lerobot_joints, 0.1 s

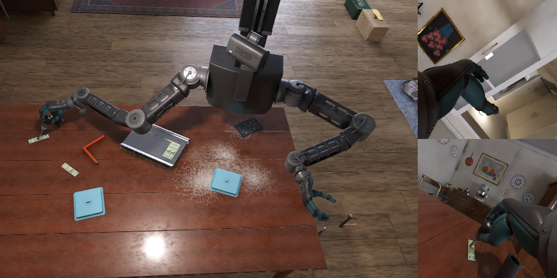R joints 60 33 107 79 8 -57 -77, 240 -939 146, 37 -49 -79, 30 -74 60, 27, tips 17 27 124, 21 69 125, 5 70 125, -12 66 122. L joints 94 68 -102 126 -4 -86 8, 577 390 348, 42 91 0, -91 42 0, 75, tips 15 -2 125, 21 -92 126, 4 -92 125, -12 -92 122. Torso joints 377. Base. Camera 1141 -77 1419, -60 -2 -80, -15 99 8
{"right_j1.pos": 60.0, "right_j2.pos": 33.1, "right_j3.pos": 107.1, "right_j4.pos": 79.3, "right_j5.pos": 8.5, "right_j6.pos": -57.1, "right_j7.pos": -76.9, "right_grip.pos": 28, "right_thumb_x.pos": 16.6, "right_thumb_y.pos": 27.3, "right_thumb_z.pos": 123.8, "right_index_x.pos": 21.4, "right_index_y.pos": 68.6, "right_index_z.pos": 124.9, "right_middle_x.pos": 4.6, "right_middle_y.pos": 69.8, "right_middle_z.pos": 124.7, "right_ring_x.pos": -12.2, "right_ring_y.pos": 65.5, "right_ring_z.pos": 121.5, "left_j1.pos": 94.1, "left_j2.pos": 67.6, "left_j3.pos": -102.5, "left_j4.pos": 125.8, "left_j5.pos": -4.3, "left_j6.pos": -86.2, "left_j7.pos": 8.0, "left_grip.pos": 78, "left_thumb_x.pos": 14.6, "left_thumb_y.pos": -2.1, "left_thumb_z.pos": 124.7, "left_index_x.pos": 21.3, "left_index_y.pos": -91.8, "left_index_z.pos": 125.8, "left_middle_x.pos": 4.1, "left_middle_y.pos": -91.8, "left_middle_z.pos": 125.2, "left_ring_x.pos": -12.4, "left_ring_y.pos": -92.0, "left_ring_z.pos": 121.5, "t1.pos": 376.7, "forward.pos": 0.0, "left.pos": 0.0, "turn_left.pos": 0.0}

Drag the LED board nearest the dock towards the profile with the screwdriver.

{"right_j1.pos": 60.0, "right_j2.pos": 29.7, "right_j3.pos": 107.2, "right_j4.pos": 86.4, "right_j5.pos": 9.2, "right_j6.pos": -60.9, "right_j7.pos": -76.5, "right_grip.pos": 13, "right_thumb_x.pos": 19.6, "right_thumb_y.pos": 61.3, "right_thumb_z.pos": 108.8, "right_index_x.pos": 19.8, "right_index_y.pos": 44.1, "right_index_z.pos": 115.2, "right_middle_x.pos": 5.2, "right_middle_y.pos": 59.9, "right_middle_z.pos": 121.5, "right_ring_x.pos": -12.3, "right_ring_y.pos": 66.1, "right_ring_z.pos": 121.6, "left_j1.pos": 94.1, "left_j2.pos": 67.5, "left_j3.pos": -102.5, "left_j4.pos": 125.7, "left_j5.pos": -4.3, "left_j6.pos": -86.2, "left_j7.pos": 8.1, "left_grip.pos": 78, "left_thumb_x.pos": 14.6, "left_thumb_y.pos": -1.9, "left_thumb_z.pos": 124.6, "left_index_x.pos": 21.3, "left_index_y.pos": -92.0, "left_index_z.pos": 125.8, "left_middle_x.pos": 4.1, "left_middle_y.pos": -91.7, "left_middle_z.pos": 125.3, "left_ring_x.pos": -12.3, "left_ring_y.pos": -92.1, "left_ring_z.pos": 121.5, "t1.pos": 376.7, "forward.pos": 0.1, "left.pos": 0.0, "turn_left.pos": 0.0}
